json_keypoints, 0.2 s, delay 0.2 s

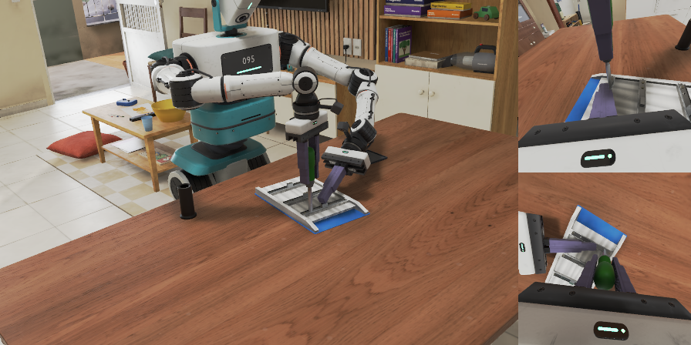R 556 -146 126, 0 0 -100, 21 -98 0, 35. L 561 -102 48, 19 -87 -46, -98 -21 -1, 0. Base. Camera 1553 -1097 722, -73 57 -39, 64 77 -7
{"right": {"points": [556.0, -146.0, 245.7, 550.7, -119.6, 125.6, 562.2, -173.0, 125.8]}, "left": {"points": [538.4, 2.2, 103.7, 551.3, -104.0, 48.4, 570.9, -99.8, 48.5]}, "base": [0.0, 0.0, 0.000]}

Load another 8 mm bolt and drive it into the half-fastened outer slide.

{"right": {"points": [556.5, -146.5, 240.1, 555.3, -136.5, 120.1, 559.5, -156.1, 120.1]}, "left": {"points": [538.9, 2.5, 98.1, 551.2, -103.1, 41.5, 571.1, -98.8, 41.6]}, "base": [-0.1, 0.0, 0.000]}
